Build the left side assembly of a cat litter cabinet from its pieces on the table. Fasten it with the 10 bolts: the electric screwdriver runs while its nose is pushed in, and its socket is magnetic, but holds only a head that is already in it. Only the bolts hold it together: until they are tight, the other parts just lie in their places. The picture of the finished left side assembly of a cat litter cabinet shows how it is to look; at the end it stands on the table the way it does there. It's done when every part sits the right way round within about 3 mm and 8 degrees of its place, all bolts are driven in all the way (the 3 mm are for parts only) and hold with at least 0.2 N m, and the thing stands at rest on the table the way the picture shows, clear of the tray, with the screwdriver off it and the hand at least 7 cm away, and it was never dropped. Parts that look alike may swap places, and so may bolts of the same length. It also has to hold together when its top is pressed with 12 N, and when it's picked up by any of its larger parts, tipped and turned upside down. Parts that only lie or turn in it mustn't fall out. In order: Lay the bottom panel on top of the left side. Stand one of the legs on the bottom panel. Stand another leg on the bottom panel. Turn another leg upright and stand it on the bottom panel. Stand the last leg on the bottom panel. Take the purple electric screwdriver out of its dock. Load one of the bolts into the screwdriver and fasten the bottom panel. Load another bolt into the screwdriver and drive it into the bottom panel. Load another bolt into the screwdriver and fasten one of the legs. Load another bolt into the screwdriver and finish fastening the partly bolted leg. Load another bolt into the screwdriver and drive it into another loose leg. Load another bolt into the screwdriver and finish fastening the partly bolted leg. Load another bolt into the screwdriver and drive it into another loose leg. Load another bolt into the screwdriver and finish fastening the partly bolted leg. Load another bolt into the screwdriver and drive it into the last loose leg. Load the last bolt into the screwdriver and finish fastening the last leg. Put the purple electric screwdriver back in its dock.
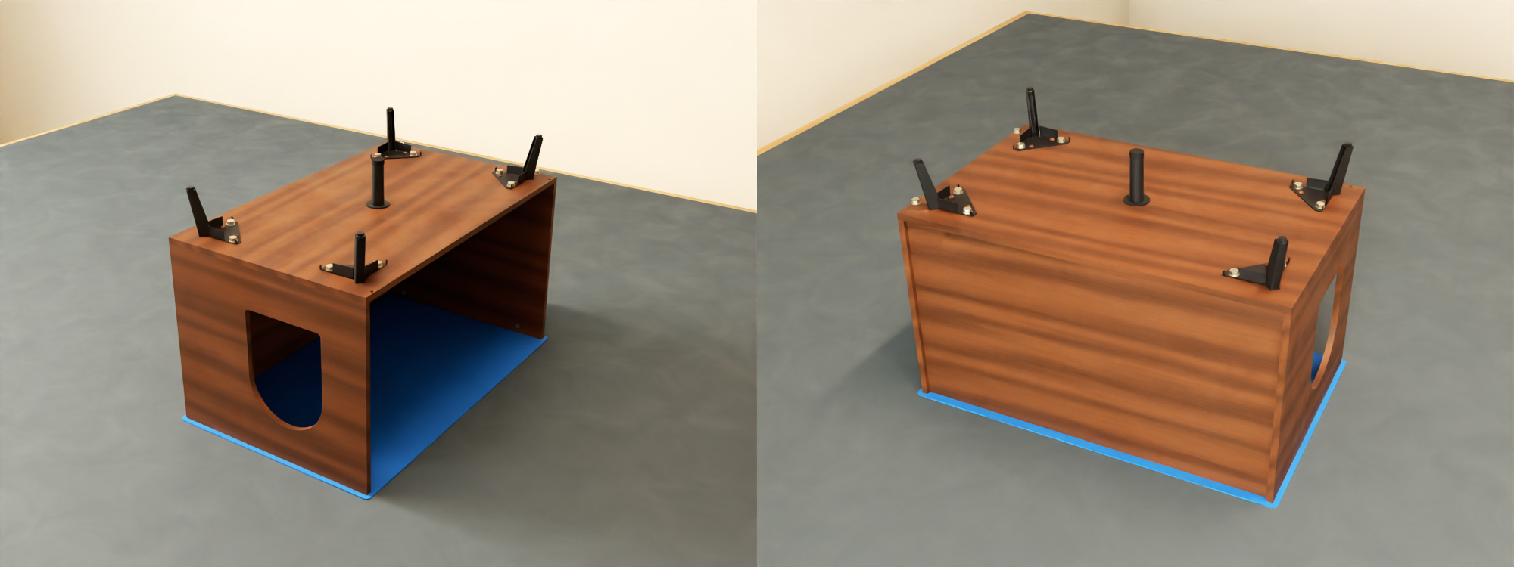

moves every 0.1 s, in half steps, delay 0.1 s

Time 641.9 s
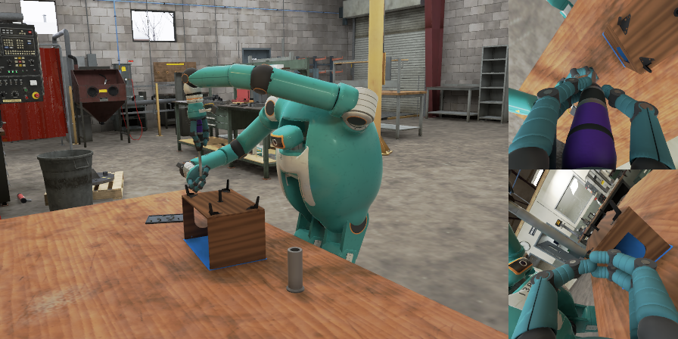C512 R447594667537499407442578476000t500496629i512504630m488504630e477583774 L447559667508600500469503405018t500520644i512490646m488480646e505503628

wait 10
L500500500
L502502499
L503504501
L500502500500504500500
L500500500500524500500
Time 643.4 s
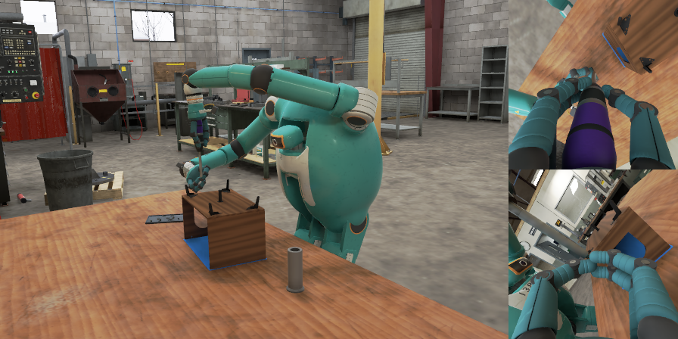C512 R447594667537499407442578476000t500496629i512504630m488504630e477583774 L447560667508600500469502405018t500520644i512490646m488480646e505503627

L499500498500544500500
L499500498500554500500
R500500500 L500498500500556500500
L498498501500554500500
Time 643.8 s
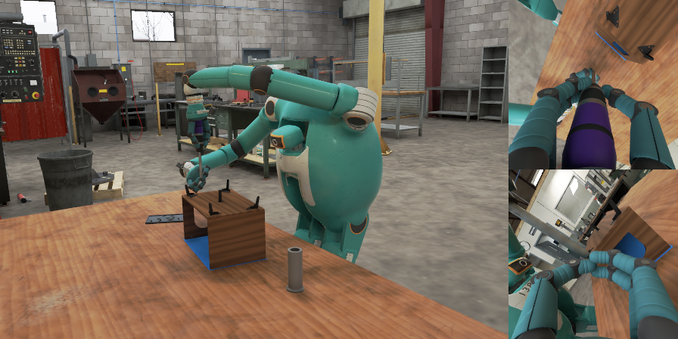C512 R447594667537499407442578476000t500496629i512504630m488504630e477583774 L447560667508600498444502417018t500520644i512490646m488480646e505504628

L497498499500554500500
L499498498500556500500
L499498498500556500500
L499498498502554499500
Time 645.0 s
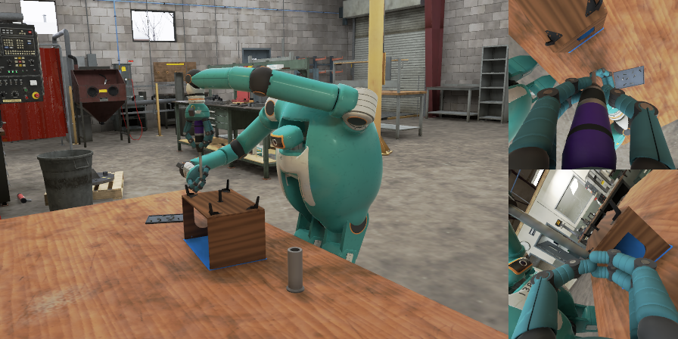C512 R447594667537499407442578476000t500496629i512503630m488504630e477583774 L445560667501600492403503524018t500520644i512490646m488480646e505505627

L501498502500550500500
L501498502500530500500
hold
L500498500
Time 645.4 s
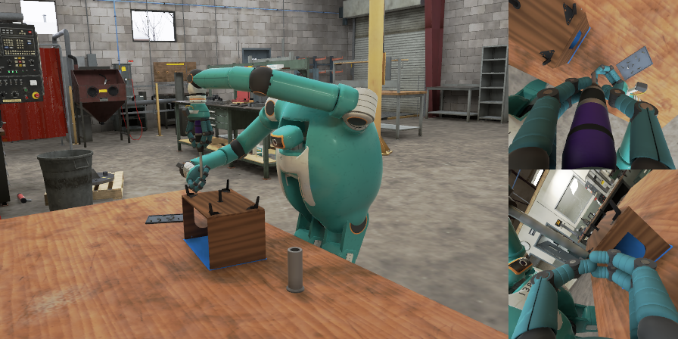C512 R447594667537499407442578476000t500496628i512503630m488504630e477583774 L445560667498600492416503554018t500520645i512490646m488480645e505505625

L500496500502500499500
hold
L501494502
hold
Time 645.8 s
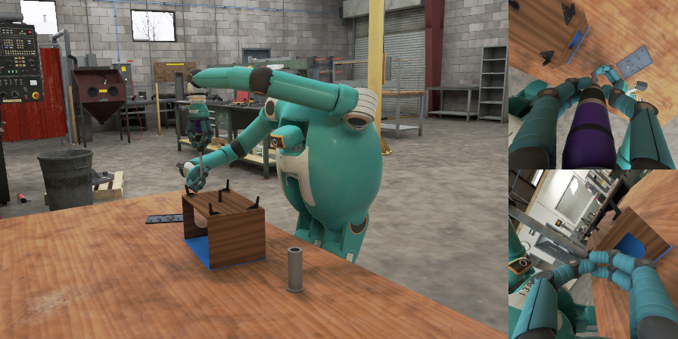C512 R447594667537499407442578476000t500496628i512503630m488504630e477583774 L445560667498600492417503555018t500520645i512490646m488480645e505505625

hold
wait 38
L499500498
L499502498499500503500
L499502498
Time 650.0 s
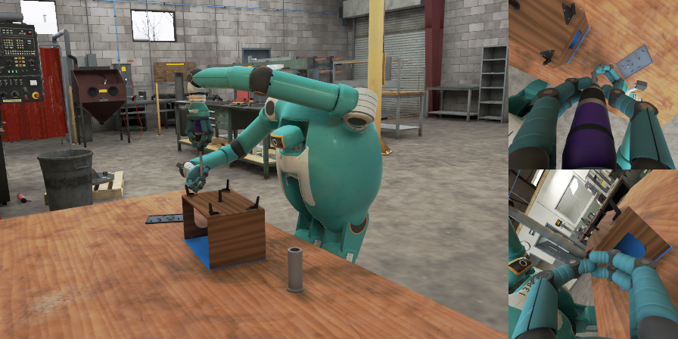C512 R447594667537499407442578476000t500496629i512503630m488504630e477583774 L445559667499600492416503555018t500520645i512490646m488480645e505505626

L500500500500492500500
L500500500502470499500i500509497
L502498499500452500500
L502498499500446500500
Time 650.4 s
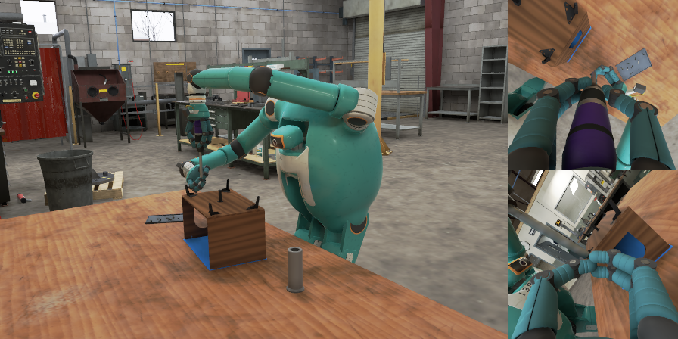C512 R447594667537499407442578476000t500496629i512503630m488504630e477583774 L445560667499600492412503547018t500520645i512490646m488479645e505505626

L502498499500446500500
L504500499500446500500
L504500499500446500500i500509496
L504498499500446500500
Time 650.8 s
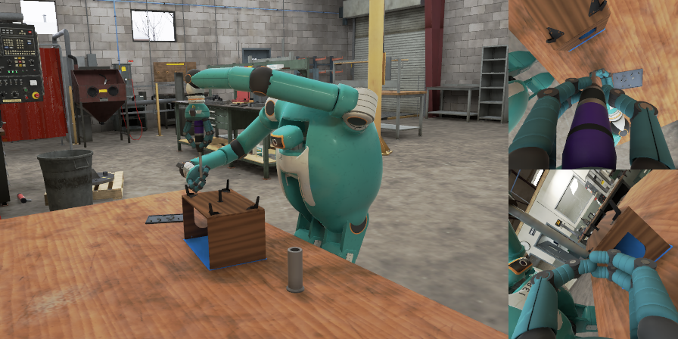C512 R447594667537499407442578476000t500496628i512503630m488504630e477583774 L445560666502600492400503508018t500520645i512490646m488480645e505505627

L503498501500446500500
Rm500498499 L501498502500446500500
L501498502500446500500
L500498500500444500500
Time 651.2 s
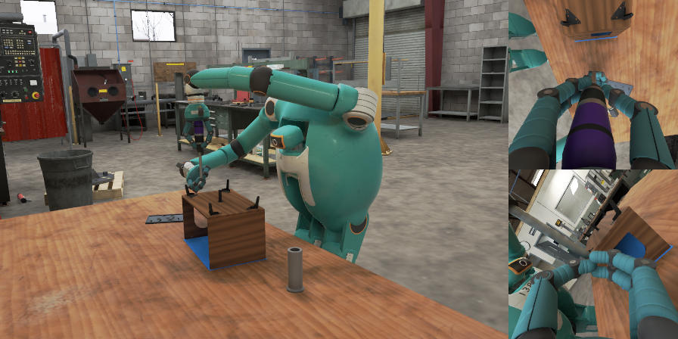C512 R447594667537499407442578476000t500496629i512503630m488504630e477583774 L446560667505600493405502468018t500520645i512490646m488480645e505505628

L502500499500446500500
L504500499502446499500
R500500500 L503498501501446502500
L502498503500446500500
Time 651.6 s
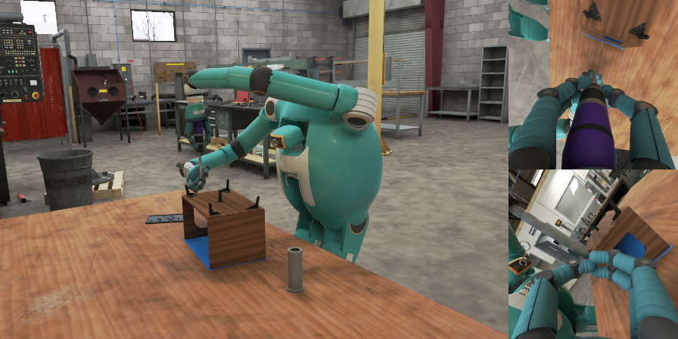C512 R447594667537499407442578476000t500496629i512503630m488504630e477583774 L446560667507600496426502433018t500520645i512490646m488480645e505505628

L502498503500446500500
L502498503500446500500
L503498501502454499500
L500498500502474499500
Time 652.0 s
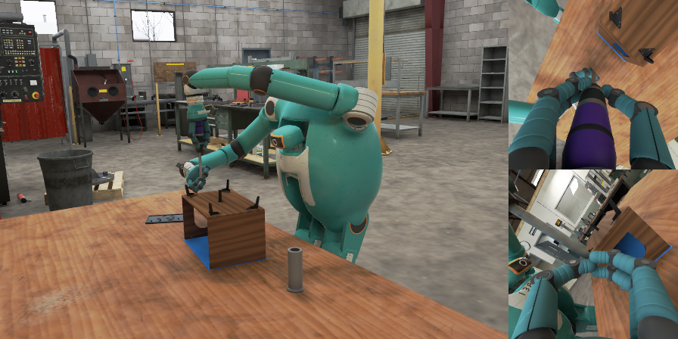C512 R447594667537499407442578476000t500496629i512503630m488504630e477583774 L447560667508600498458502409018t500520645i512490646m488480645e505504628

hold
L500496500
L502494499
L502492499
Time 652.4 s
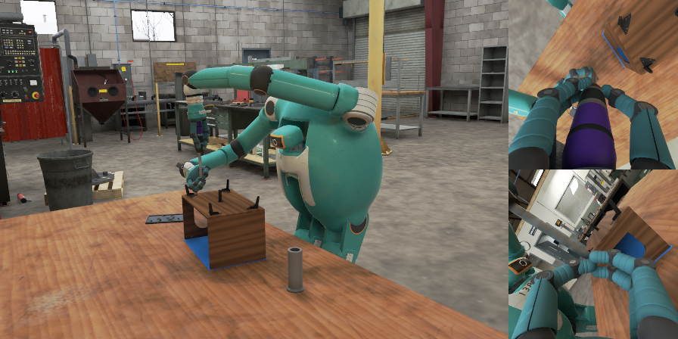C512 R447594667537499407442578476000t500496629i512503630m488504630e477583774 L447560667508600500469502405018t500520645i512490646m488480645e505504627

hold
hold
L500496500
hold
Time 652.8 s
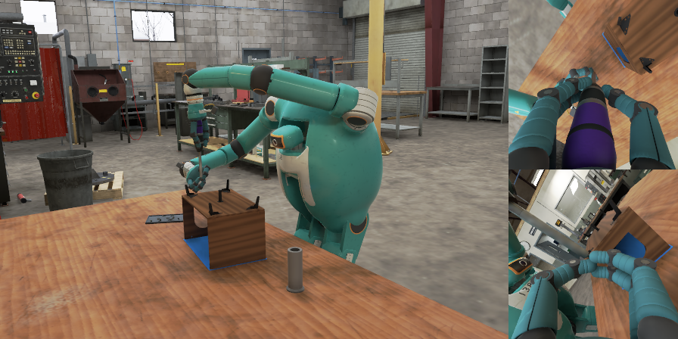C512 R447594667537499407442578476000t500496629i512503630m488504630e477583774 L447560667508600500468503405018t500520645i512490646m488480645e505504627

R500500500
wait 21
Lt500471485
hold
hold
hold
hold
hold
hold
hold
hold
hold
hold
hold
hold
hold
hold
Rt500500499i500500499m500499499
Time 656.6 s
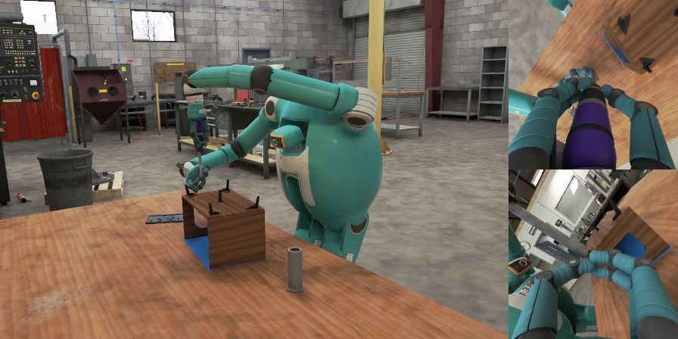C512 R447594667537499407442578476000t500496629i512503630m488504630e477583774 L447559667508600500468503405018t500520645i512490646m488480645e505504627

Rt500496500i500504500m500503500
Rt500492501i500507500m500507500
Rt500492501i500507500
hold
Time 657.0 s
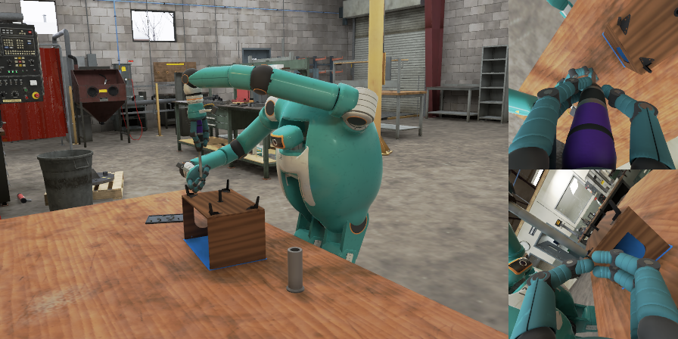C512 R447594667537499407442578476000t500491629i512508630m488508630e477583774 L447559667508600500468503405018t500520645i512490646m488480645e505504627

hold
Rm500501500
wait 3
L500488500
L500478500
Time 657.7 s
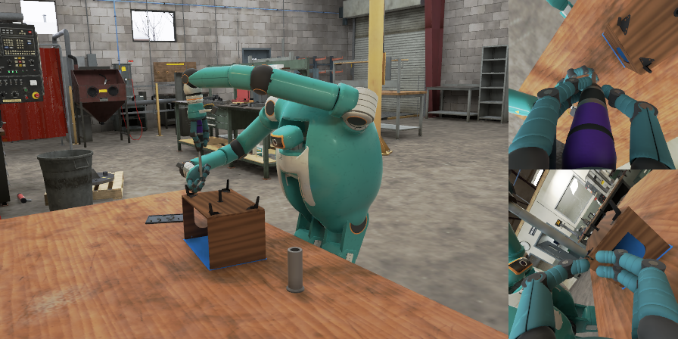C512 R447594667537499407442578476007t500487629i512511630m488511630e477583774 L447559667508600500468503405018t500520645i512490646m488480645e505504627

L500468500
L502464499
L508470490
L513480475
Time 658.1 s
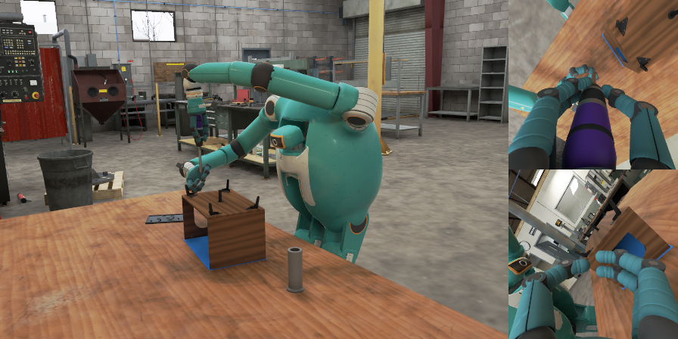C512 R447594667537499407442578476007t500487629i512511630m488511630e477583774 L447554667508600500468503405018t500520645i512490646m488480645e506501629

R496502512 L524490453
R489502526502498499500 L540494433
R477504541513498491500 L550494420
R466506551527500483500 L553494413
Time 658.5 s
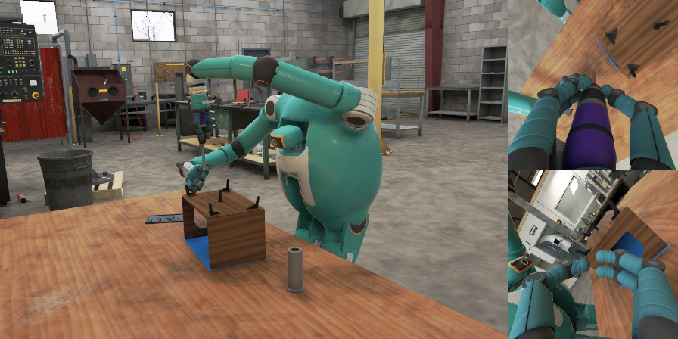C512 R445595670538500407442578476007t500487629i512511630m488511630e477582775 L452551658508600500468502405018t500520645i512490646m488479645e508496615

R460512545543502470500 L554496410501500502500
R457518533559504459500 L555496409e552478404
R454520525568510454500 L554496410
R455522522572518453500 L552498411
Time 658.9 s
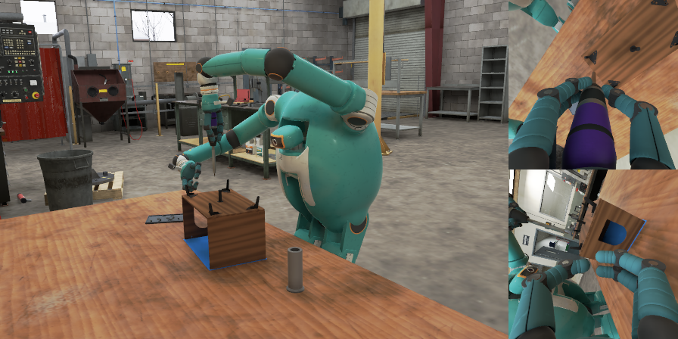C512 R437598679539519410460592503007t500487629i512511630m488511630e470569779 L464551639507600500468502405018t500520645i512490646m488479645e518491592

R458526520572524456500 L552502411
R458524520571528459500 L554500410
R458524523570534461500 L555500409
R456524524571540466500 L555502409500498500500
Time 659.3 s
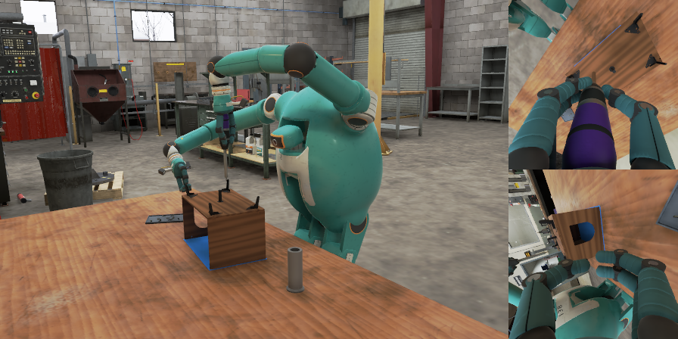C512 R428604684537551423495584554007t500487629i512511630m488511630e460554777 L475551620507600500468503405018t500520645i512490646m488480645e531490575

R458524523569544470500 L554500410
R456524521566550474500 L553498409
R455524519565554479500 L555498409
R459522517564556485500 L555498412
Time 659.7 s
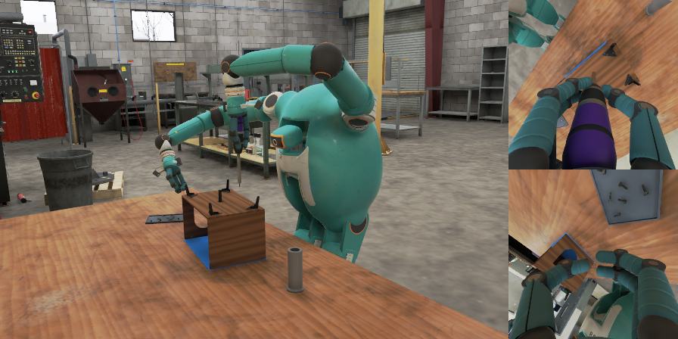C512 R418610690530578445534545582007t500487629i512511630m488511630e454544770 L487551600506600501469503405018t500520645i512490646m488480645e547492562

R459524517563560490500 L550500422
R459526517561562494500 L539504439e558504479
R462534518554560498500 L525518462500500500500
R463544517545556504500 L510532482
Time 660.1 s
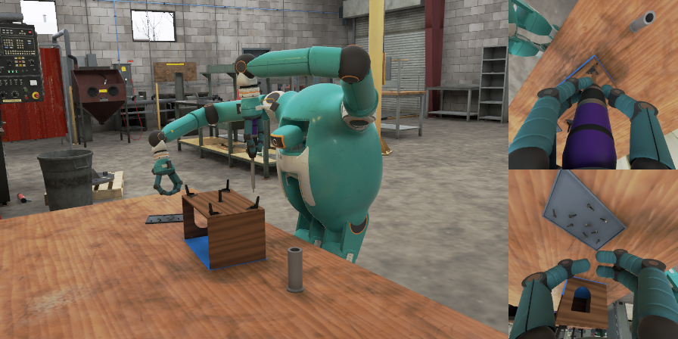C512 R409616694520594474571504570007t500487629i512511630m488511630e448540761 L498552583507600501469503405018t500520645i512490646m488480645e563494554

R477556512532540505500 L503542493
R490562507519524504500 L499538498
R496558505511512502500 L500524500
R498546504
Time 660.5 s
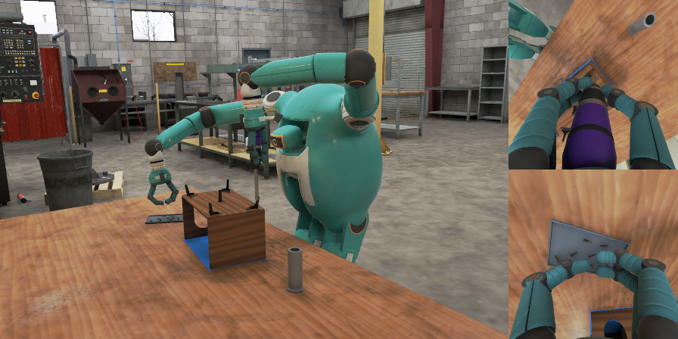C512 R404627697513599494589491545007t500487629i512511630m488511630e445544752 L499560581507600501469503405018t500520645i512490646m488480645e564498552

R498526501
R500510500
hold
hold
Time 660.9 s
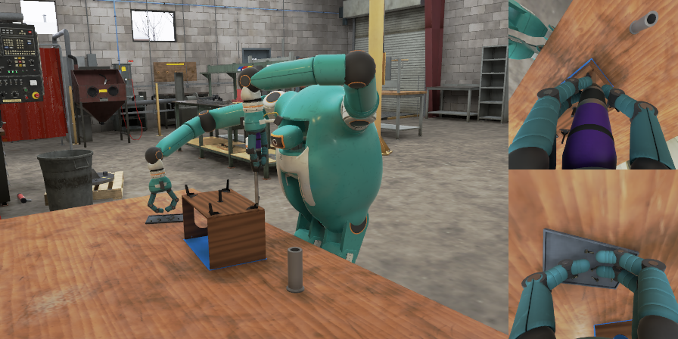C512 R403633698513599496590490543007t500487629i512511630m488511630e444548750 L499561581506600501469503405018t500520645i512490646m488480645e564498552

hold
hold
hold
hold
hold
hold
Lm500533482
Li500508497
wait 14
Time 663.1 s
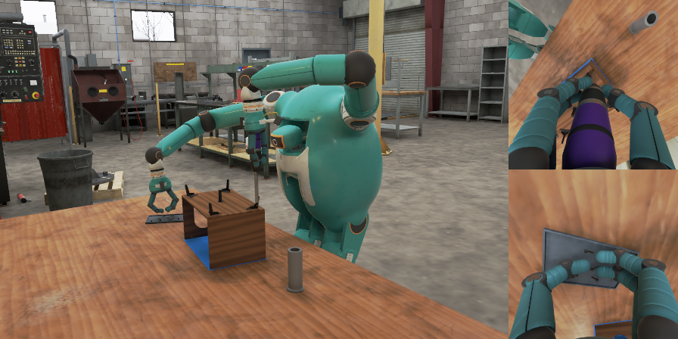C512 R403633698513599495590490543007t500487629i512511630m488511630e444548750 L499561581506600501469503405018t500520645i512490646m488480645e564498552

hold
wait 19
R500502500
R499512498500496500500 L502502503
R501520497500492500500 L503506505
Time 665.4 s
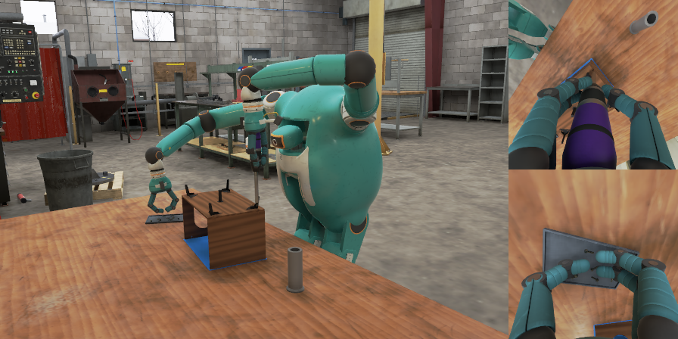C512 R403633698513599495590491543007t500487629i512511630m488511630e444548750 L499561581506600501469503405018t500520645i512490646m488480645e564498552

R501522497 L503508505
R499518498 L502506503
R500516500 L501504502
R501512502 L503502501
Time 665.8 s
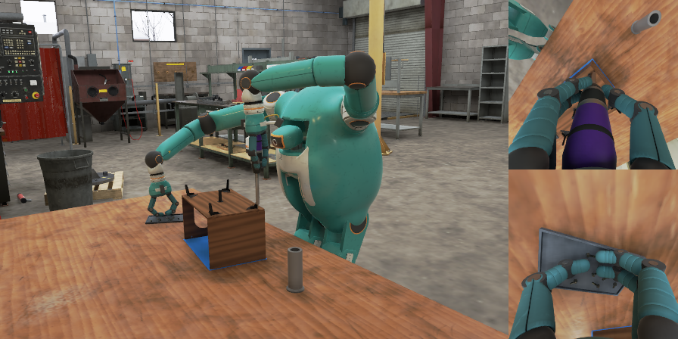C512 R403638697513599496588490546007t500487629i512511630m488511630e444550748 L500563582506600501469503405018t500520645i512490646m488480645e564499552

R501508502
Rt500500501 L500500500
hold
Rt500500502i500501501
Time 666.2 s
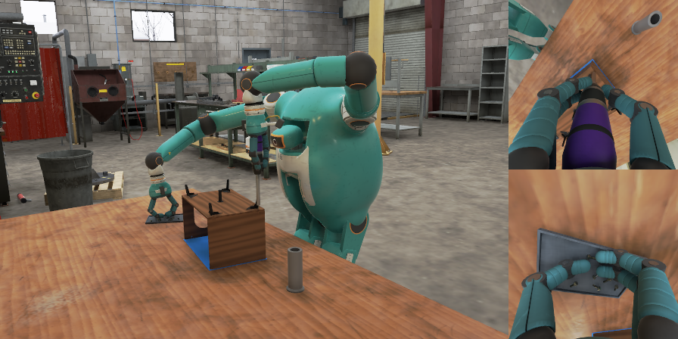C512 R403639697512599496588491546006t500488628i512511630m488511630e445551747 L500564582506600501469503405018t500520645i512490646m488480645e564499552

Rt500499502
hold
Rt500499502
Rt500498503i500501502
hold
Rt500498503
Rt500498503
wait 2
Rt500497503
L498500501
L498502501
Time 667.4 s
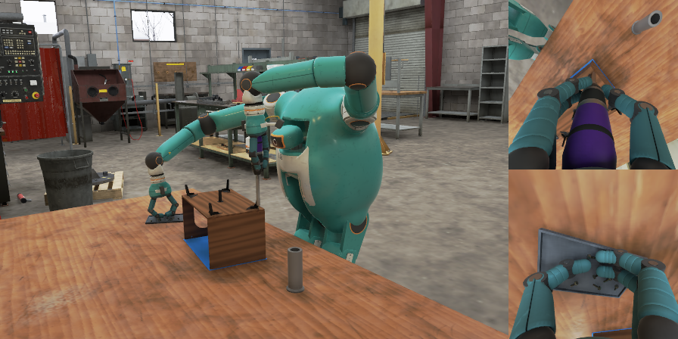C512 R403638697512599496588491546006t500488629i512511631m488511630e444551747 L500564582506600501469503405018t500520645i512490646m488480645e564499552

L500504500
Rt500496503 L500504500
L498504501
L498500501
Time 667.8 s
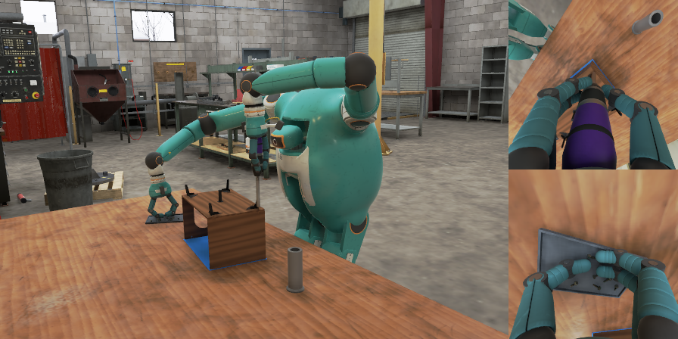C512 R403638697512599496588491546006t500488629i512511631m488511630e444551747 L500565582506600501469503405018t500520645i512490646m488480645e564499552

Ri500502501
hold
hold
Rt500496503
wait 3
Rt500495503
hold
Rt500495504
hold
hold
L498500501
L497504499
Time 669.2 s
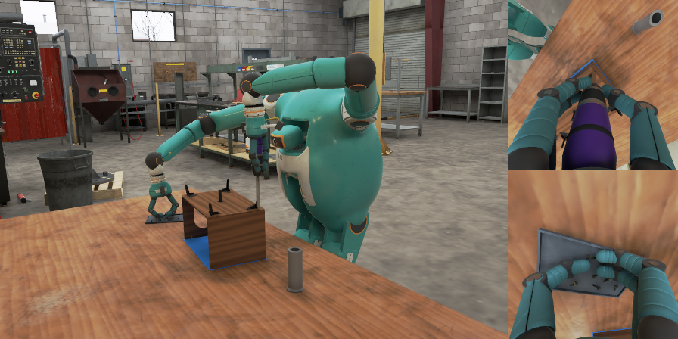C512 R403638697512599496588491546007t500487629i512512631m488511630e445551747 L500565582506600501469503405018t500520645i512490646m488480645e564499552

hold
L500502500
L498502501500516500500
L496502498500538500500
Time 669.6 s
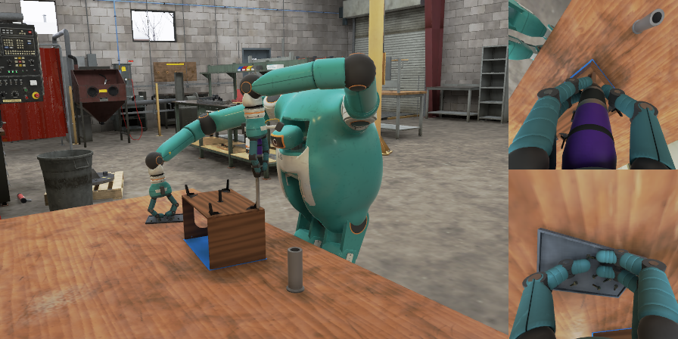C512 R403638697512599496588491546007t500487629i512512631m488511630e445551747 L500566582506600501468503405018t500520645i512490646m488480645e564500552

L496502498500522500500
L500502500500482500500
L501502504500452500500
L501502504500444500500e504490502
